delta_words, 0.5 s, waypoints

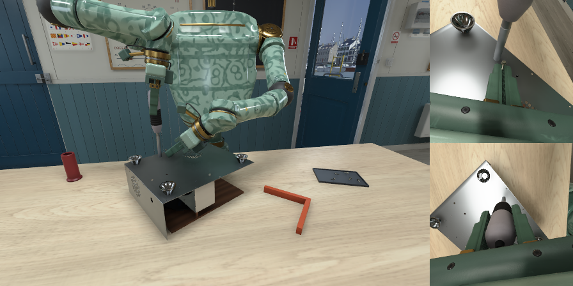R -177 109 573, -17 98 -4, -23 0 97, 31. L -140 244 573, -77 60 22, 28 1 96, 2. Base. Camera 364, 0 35 94, 100 1 0

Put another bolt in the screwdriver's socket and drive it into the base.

R right 1 up 5 tipnear 1 close 10 L right 2 down 17 away 1 tipright 2 close 2
